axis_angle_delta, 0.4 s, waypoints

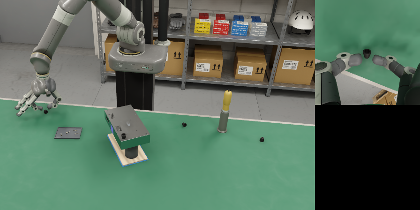R 372 -378 25, 5 -8 -100, 53 -85 9, 20, tips 0 -23 158, 30 125 157, 0 21 160, -30 124 157. Base. Camera 1731 296 1031, -82 -7 -56, -11 99 3

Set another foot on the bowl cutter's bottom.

position: 0.1 0.0 -1.4; rotation: -0.24 -0.90 0.36 0.1; gripper: 2.0; thumb: 0.0 0.0 0.0; index: 0.0 0.0 0.0; middle: 0.0 0.0 0.0; ring: 0.0 0.0 0.0
